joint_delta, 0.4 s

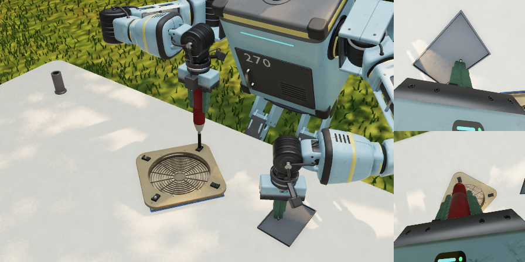R joints 119 33 -83 127 96 -95 95, 365 -101 194, -1 -1 -100, -1 100 -1, 36. L joints 88 48 -77 112 68 -88 -86, 452 220 15, 0 0 -100, 53 -85 0, 2. Torso joints 391. Base. Camera 1142 477 837, -63 -48 -61, -59 81 -2

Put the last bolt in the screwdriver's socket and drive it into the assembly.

R494501495501491504499490 L500500500499500500500498
